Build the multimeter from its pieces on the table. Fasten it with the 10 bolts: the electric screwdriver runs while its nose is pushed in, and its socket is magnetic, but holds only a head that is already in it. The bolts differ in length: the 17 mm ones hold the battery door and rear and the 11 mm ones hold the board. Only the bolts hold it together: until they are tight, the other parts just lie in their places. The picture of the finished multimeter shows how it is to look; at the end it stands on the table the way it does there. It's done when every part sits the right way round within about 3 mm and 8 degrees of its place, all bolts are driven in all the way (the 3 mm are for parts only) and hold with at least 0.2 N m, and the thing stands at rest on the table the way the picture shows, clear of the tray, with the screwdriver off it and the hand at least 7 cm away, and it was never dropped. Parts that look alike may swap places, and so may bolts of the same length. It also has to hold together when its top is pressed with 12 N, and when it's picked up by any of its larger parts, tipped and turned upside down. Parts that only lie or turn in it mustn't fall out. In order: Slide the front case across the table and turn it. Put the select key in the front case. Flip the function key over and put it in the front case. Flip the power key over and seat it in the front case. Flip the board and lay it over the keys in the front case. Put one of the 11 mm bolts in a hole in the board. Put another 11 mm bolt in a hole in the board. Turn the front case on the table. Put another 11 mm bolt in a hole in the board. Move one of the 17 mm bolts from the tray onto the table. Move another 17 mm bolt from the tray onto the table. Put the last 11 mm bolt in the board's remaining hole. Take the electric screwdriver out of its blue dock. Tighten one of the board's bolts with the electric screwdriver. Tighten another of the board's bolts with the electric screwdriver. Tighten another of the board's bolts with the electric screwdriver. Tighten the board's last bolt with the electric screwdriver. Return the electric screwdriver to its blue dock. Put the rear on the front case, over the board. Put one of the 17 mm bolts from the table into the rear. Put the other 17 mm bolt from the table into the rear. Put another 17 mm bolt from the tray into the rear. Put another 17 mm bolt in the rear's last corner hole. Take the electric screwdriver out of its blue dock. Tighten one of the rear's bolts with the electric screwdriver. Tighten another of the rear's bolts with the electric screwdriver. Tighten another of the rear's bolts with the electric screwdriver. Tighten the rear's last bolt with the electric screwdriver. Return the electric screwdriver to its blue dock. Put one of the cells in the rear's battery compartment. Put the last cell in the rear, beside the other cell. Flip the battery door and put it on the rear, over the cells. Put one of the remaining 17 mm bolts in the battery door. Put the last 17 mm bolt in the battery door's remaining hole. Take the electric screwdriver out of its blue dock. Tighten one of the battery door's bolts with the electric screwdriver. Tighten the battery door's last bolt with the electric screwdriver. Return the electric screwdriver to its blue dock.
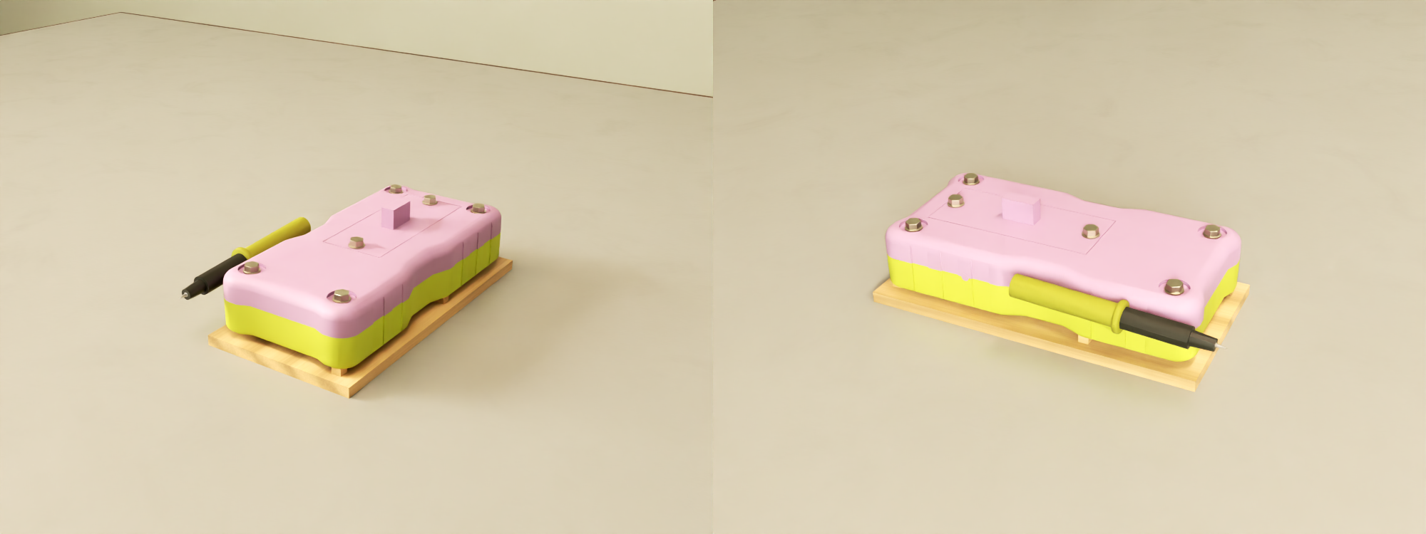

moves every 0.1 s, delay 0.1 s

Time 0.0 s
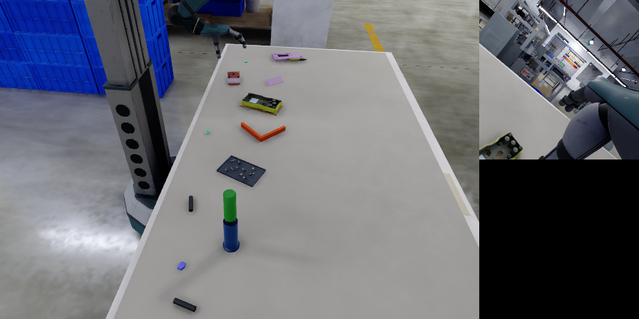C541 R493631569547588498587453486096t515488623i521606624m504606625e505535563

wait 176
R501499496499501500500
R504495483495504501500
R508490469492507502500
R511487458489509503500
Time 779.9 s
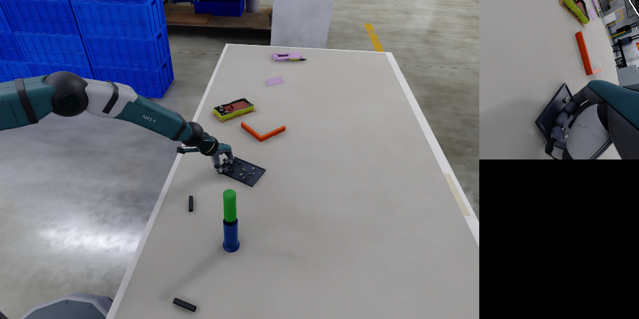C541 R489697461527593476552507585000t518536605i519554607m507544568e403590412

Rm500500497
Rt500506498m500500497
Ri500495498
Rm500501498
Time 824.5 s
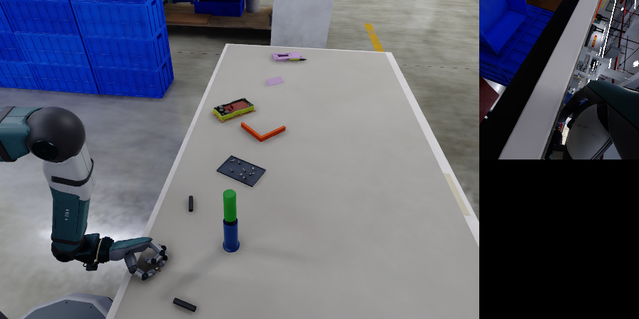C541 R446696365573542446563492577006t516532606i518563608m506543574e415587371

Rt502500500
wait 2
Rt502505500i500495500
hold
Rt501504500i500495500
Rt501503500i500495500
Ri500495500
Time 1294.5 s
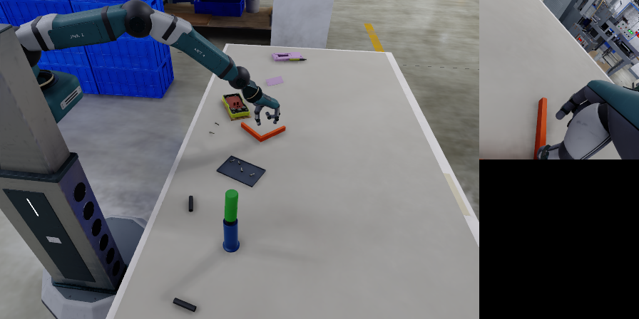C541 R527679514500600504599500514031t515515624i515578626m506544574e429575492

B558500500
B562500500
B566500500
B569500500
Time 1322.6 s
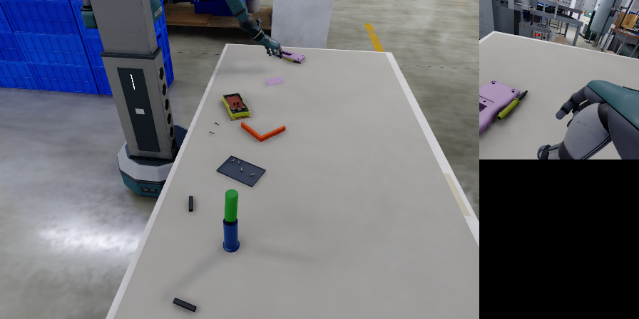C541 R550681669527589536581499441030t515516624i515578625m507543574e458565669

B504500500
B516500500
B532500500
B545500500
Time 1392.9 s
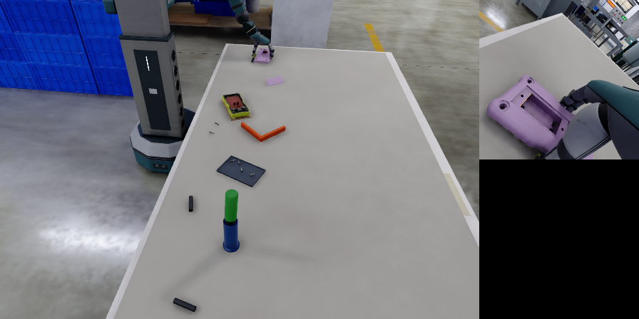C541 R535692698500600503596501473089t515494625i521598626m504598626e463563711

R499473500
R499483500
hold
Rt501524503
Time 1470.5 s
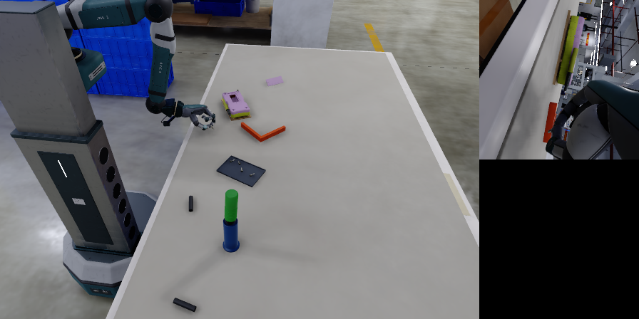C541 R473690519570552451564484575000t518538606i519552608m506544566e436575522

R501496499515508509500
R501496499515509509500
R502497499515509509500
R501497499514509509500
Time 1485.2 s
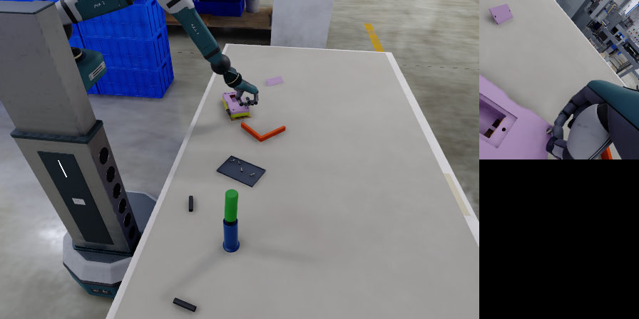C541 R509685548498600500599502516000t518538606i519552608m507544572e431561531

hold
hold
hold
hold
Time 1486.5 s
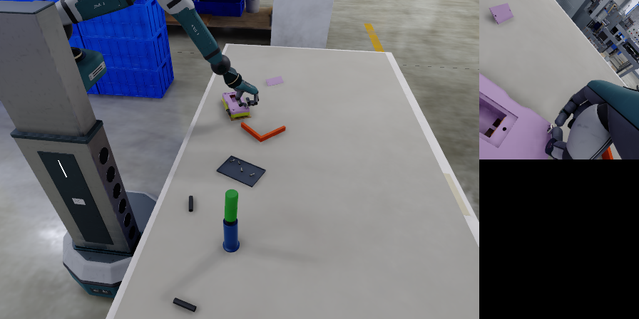C541 R509686548498600500599502516000t518536606i519555608m507544572e431561531

Rt500499500i500502500
hold
Rt500498500i500501499
hold
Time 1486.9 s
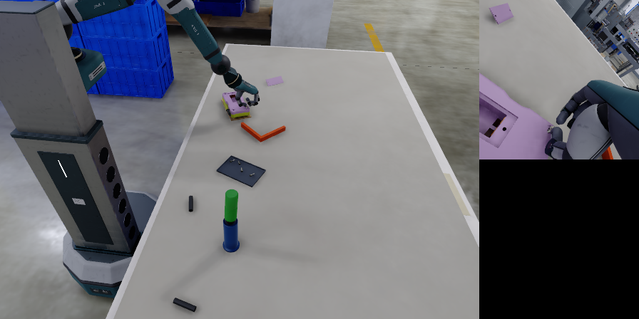C541 R509686548498600500599502516001t518535606i518559608m507544574e431561531

R500498500i500501500
R500491500
R500482500500500499500
R499475500
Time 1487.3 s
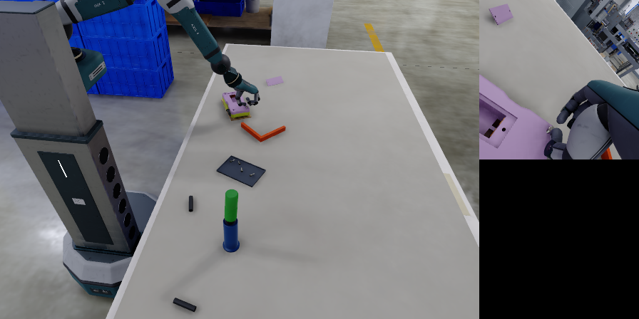C541 R509685548498600500599502516003t517534606i518560608m507544574e431560531

R499476500500500499500
R500485500
hold
hold
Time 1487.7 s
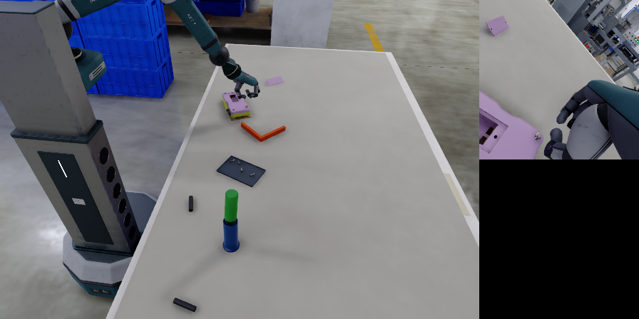C541 R509676548500600501599500516003t517534606i518560608m507544574e428553530

hold
hold
hold
hold
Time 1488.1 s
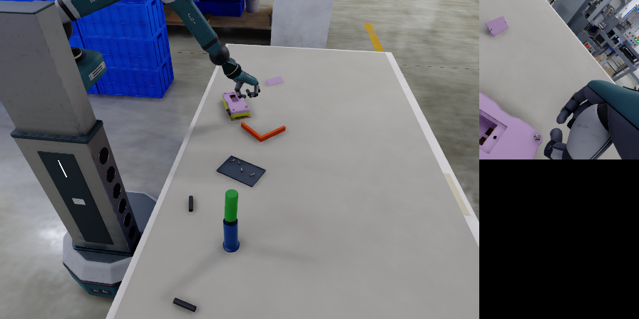C541 R509675548500600501599500516003t517534606i518560608m507544574e428553530

hold
hold
hold
hold
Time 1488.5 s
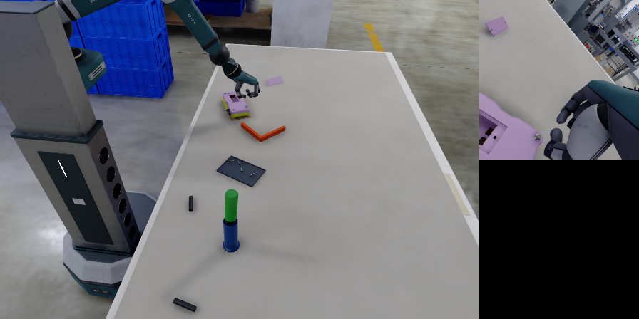C541 R509676548500600501599500516003t517534606i518560608m507544574e428553530

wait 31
R500500499
R499501488500502500500
R497503474500504500500
R496505460499506499500
R496507452499507500500
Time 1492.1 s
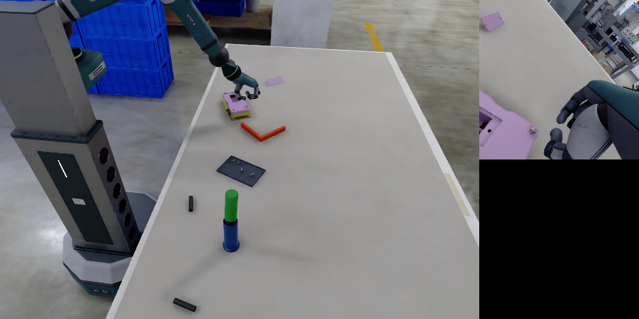C541 R509676543500600500599500513003t517534606i518560608m507544574e428553528

R496507449499507500500
R495507448498507500500
R495507447498507500500
R496507446498508500500
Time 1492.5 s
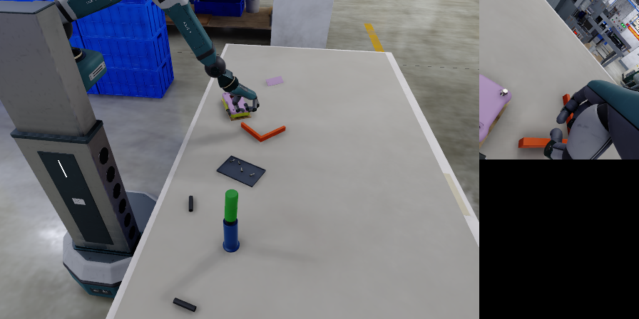C541 R507679523500600499600500503003t518534606i518560608m507544574e429553519

R496507446498508500500
R496506446498508500500t500499500i500501500
R495506446498508500500
R495506447498508500500
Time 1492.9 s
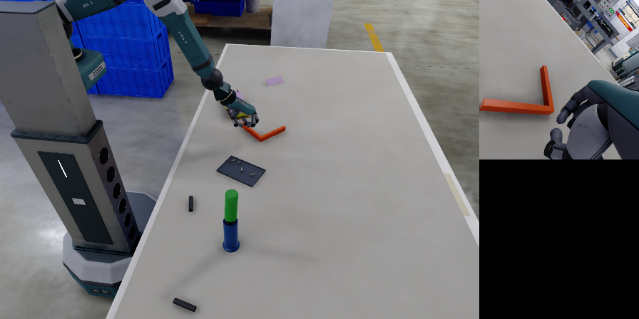C541 R505682502500600497600500492004t517533606i518560608m507544574e429555508

R495507447498507500500
R496507447498507500500
R495507447498507500500
R495507448499507500500
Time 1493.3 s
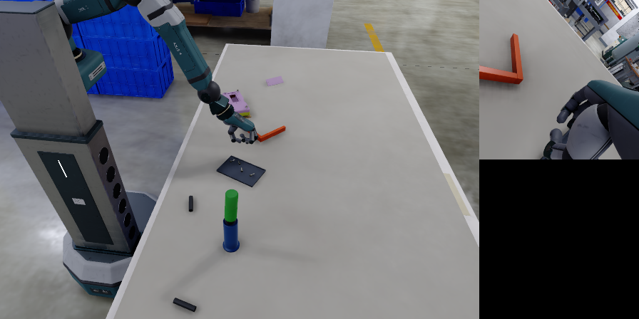C541 R503684483499600495599500483005t517533606i518561608m507544574e428558497

R495505454499507500500
R497504461499505500500
R497503475499503501500
hold
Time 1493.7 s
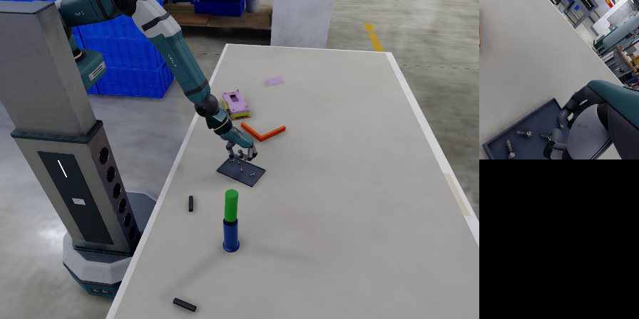C541 R501687462498600493596500473005t517533606i518561608m507544574e427562488

hold
hold
hold
hold
hold
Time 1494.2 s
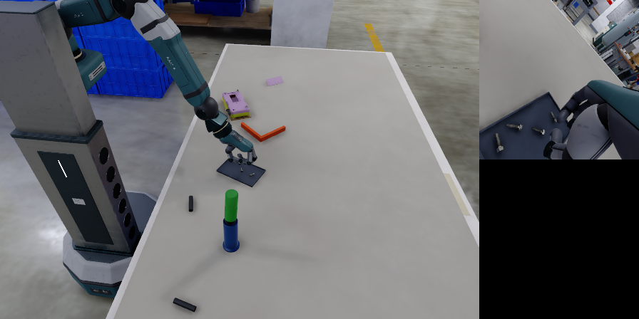C541 R501687459497600493596500472005t517533606i518561608m507544574e427562487

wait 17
R501506501497497499500
R502514502494493498500
R502520503493492499500
R502521503495493499500
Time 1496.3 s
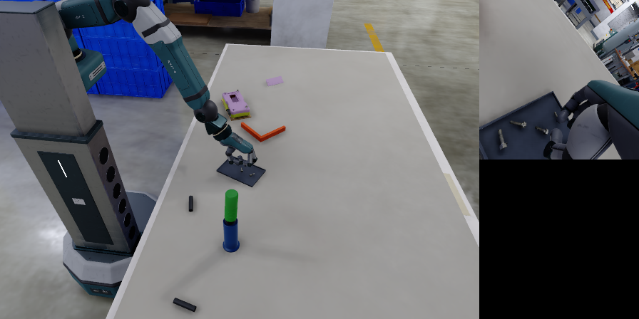C541 R501691459499599488597498478005t517533606i518561608m507544574e427564487

R500516502497496499500
R500507501
hold
hold
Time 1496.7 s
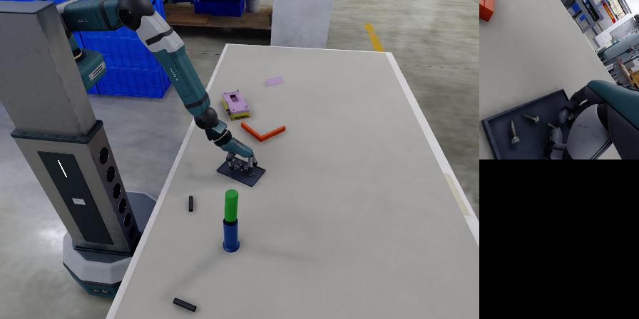C541 R502696460501599484598496482005t517533606i518561608m507544574e429570487

hold
R500500501
hold
R500500502
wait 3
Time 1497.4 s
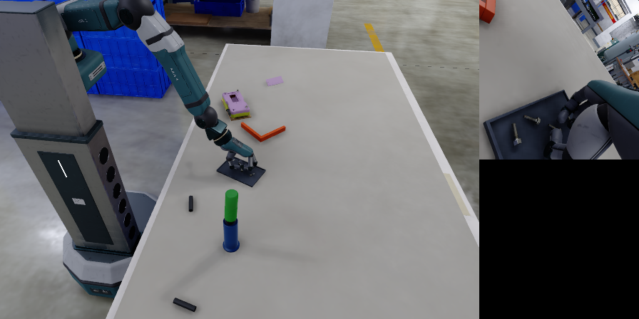C541 R502696460501599484598496483005t517533606i518561608m507544574e429570487

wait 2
R500501500
R499504500
R499505500
hold
R500500500
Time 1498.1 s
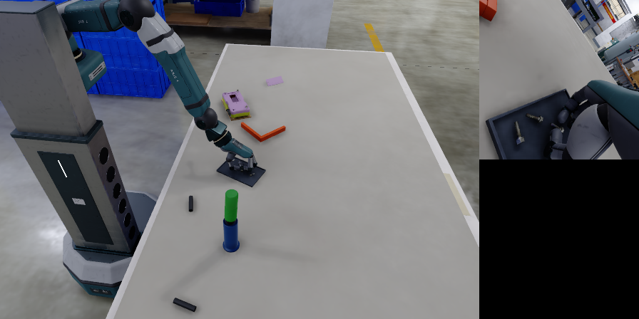C541 R502697460501599484598496483005t517533606i518561608m507544574e429571487

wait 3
Rt500505500i500495500
hold
Ri500495500
Ri501495500
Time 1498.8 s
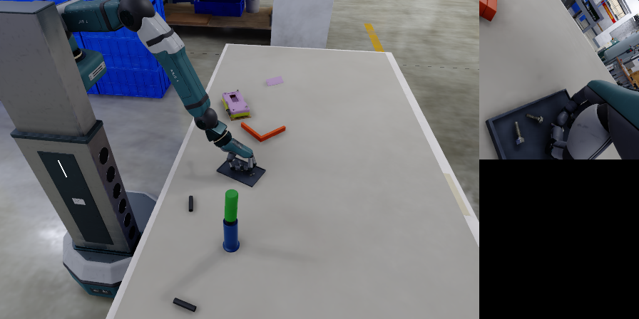C541 R502697460501599484598496483000t518537606i518557608m507544574e429571487

Ri501495500
Rt500501500
Rt500498500i499500500
Rt500501499i500499499
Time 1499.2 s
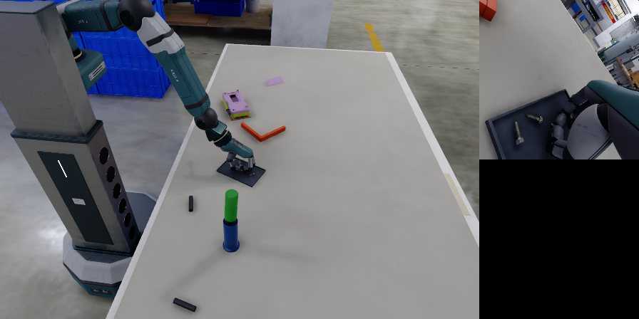C541 R502697460501599484598496483000t517538606i519552608m507544574e429571487

Rt501503498i501497498m500500497
hold
Ri500496498m500500497
Rt500503499i500496498m500500497
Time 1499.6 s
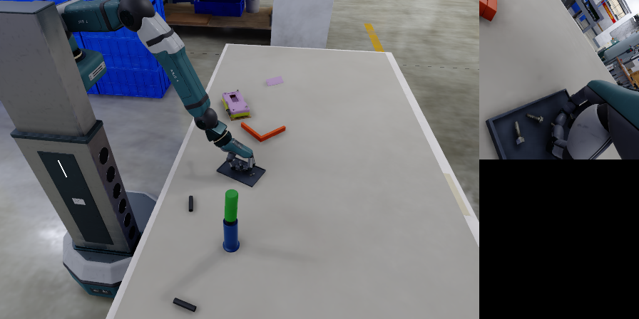C541 R502697460501599484598496483000t518538605i520552608m507544571e429571487

Rt501504498i501495497m500500497
Rt500505498m500500497
R500498500i501495497m500500497
R500494500m500500497
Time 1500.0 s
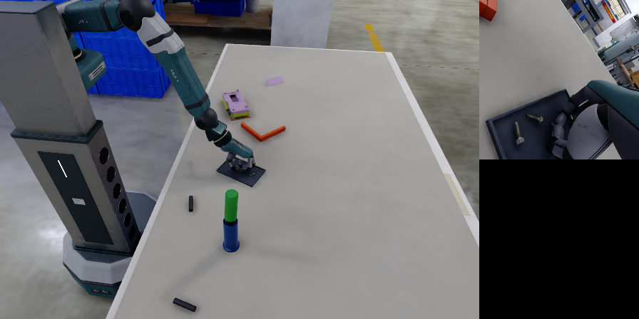C541 R502697460501599484598496483000t518538605i520552608m507544568e429571487

R500489500t501505498m500500497
R500485500m500500497
R500487500m500501498
Rm500501498
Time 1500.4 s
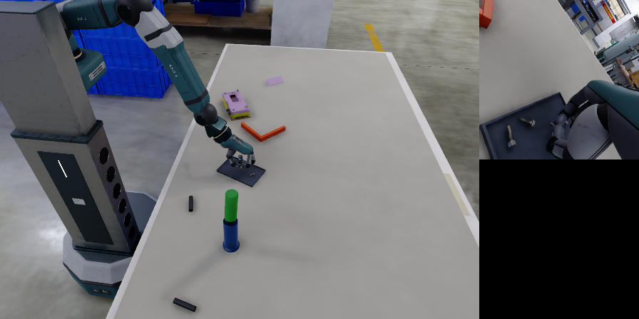C541 R502693460501599484598496483000t518538606i519552608m507544564e428567487

hold
hold
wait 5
R500498500t501504499
R499488502502502501500t501503499i501496497
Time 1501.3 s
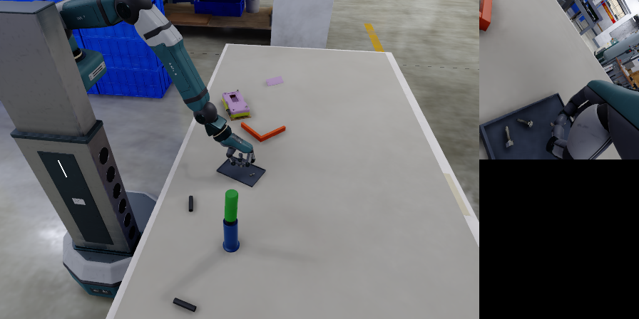C541 R502692460501599484598496483000t518538606i519552608m507545562e428566487

R498479504504504502500t500503499i501496498
R496483509508507504500t500502499m500500501
R494493513511511506500i500497498
R494499515513513507500m500499502
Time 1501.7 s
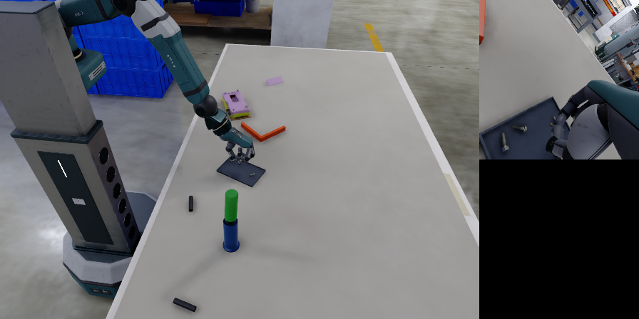C541 R501687462499599488598499479000t518538606i520552608m507545562e427560488

R493500516513514507500t500502499
R493500516512514507500m500499502
R493500516511514508500
R493500516511514508500
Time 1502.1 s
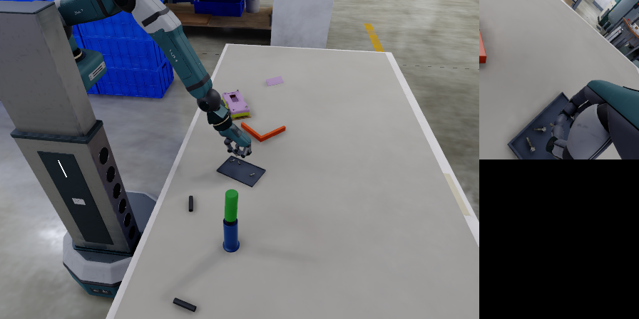C541 R497686470488599510591515460000t518538606i519552608m507544565e427559490

R493500517510514509500m500500501
R493500517510515509500
R493500517509515509500
R492501517508515509500
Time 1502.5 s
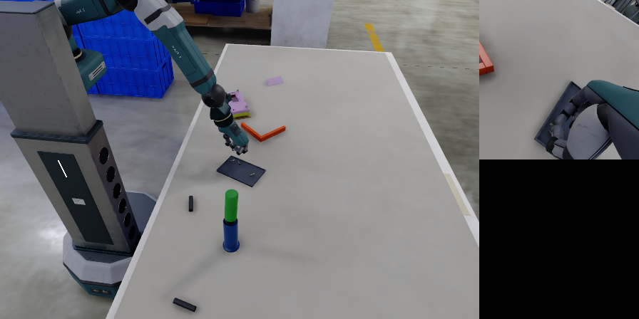C541 R494686477481594528578532446000t518538606i519552608m507544566e427559492

R492501517507515509500m500500501
R492501517507516510500
R492500517506516510500
R492500518505516511500
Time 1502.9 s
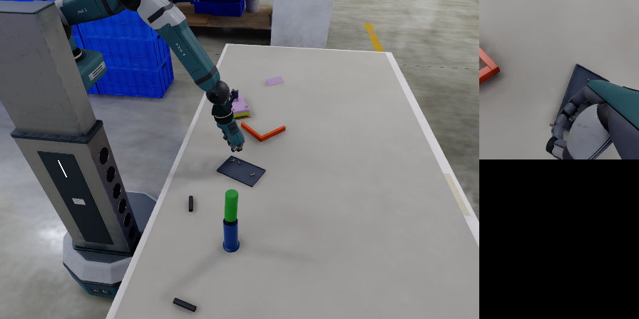C541 R491686484477588541562546436000t518538606i519552608m507544566e428559495

R492501518504516511500t500501500
R492501518504516511500
R491501518503515512500
R491500519502515512500
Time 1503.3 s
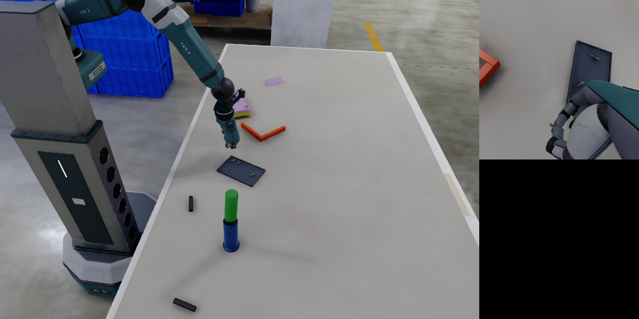C541 R487686493476580554534560427000t518538606i519552608m507544567e430561498

R491500519501515512500
R492500519500515512500
R491500519499515512500
R491500519498515513500
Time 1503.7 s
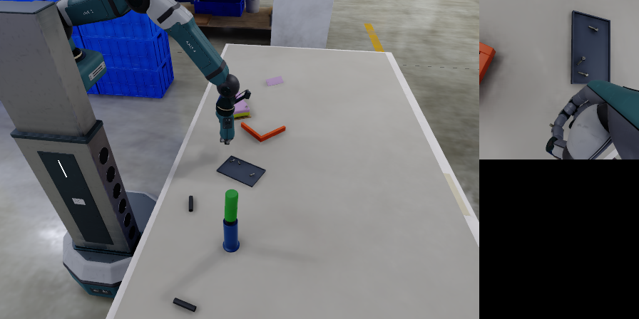C541 R484686500475576561511564424000t518538606i519552608m507544567e431563502

R491500520497515513500
R491500520496514513500
R490500520495514513500
R491500520494513513500
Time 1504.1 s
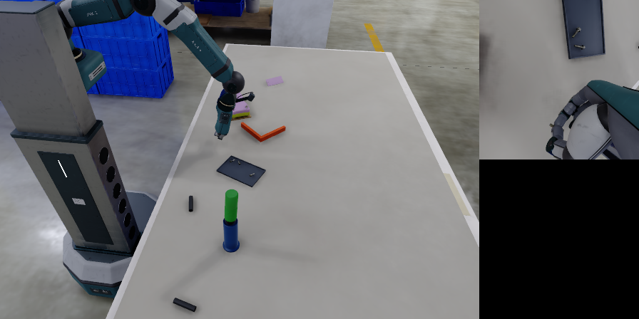C541 R480686510475573563479560423000t518538606i519552608m507544567e433566507

R491500520493513513500
R491501520492512513500
R491500519491512513500
R491500520490511512500
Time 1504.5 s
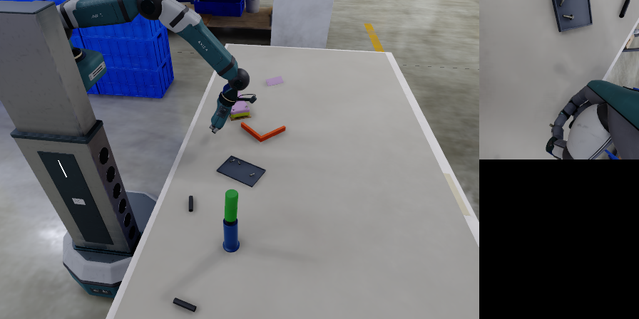C541 R477686517474575561457548424000t518538606i519552608m507544567e435571513

R492501519490510511500
R494509514492507509500
R496517508495504506500
R498514503498502503500
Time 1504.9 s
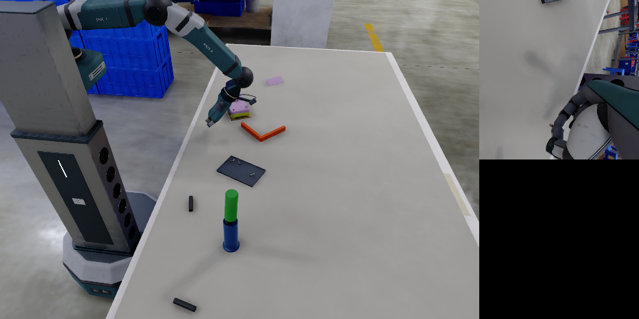C541 R473688526470578554438527426000t518538606i519552608m507544567e436579519

R499506500
hold
hold
hold
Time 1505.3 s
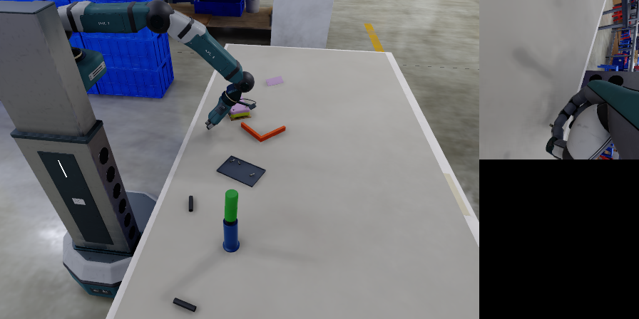C541 R472691526468579553436524427000t518538606i519552608m507544567e437584520

R500502500
R500506501
R500509501
R500509501
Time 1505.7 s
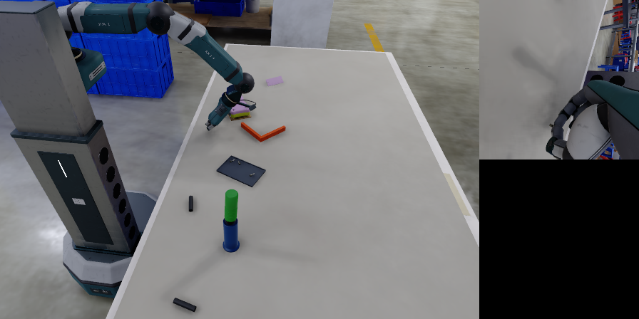C541 R472692526468579553436524427000t518538606i519552608m507544567e437585520

R501507501
hold
hold
hold
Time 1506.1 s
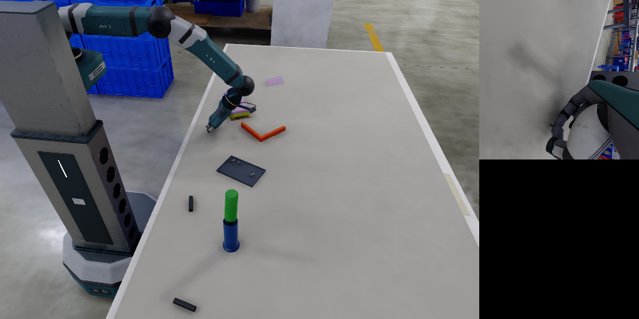C541 R473695527468579553436524427000t518538606i519552608m507544567e437588520

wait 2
R500501500
R500502500m499500501
R500503500i501498498
R500503500
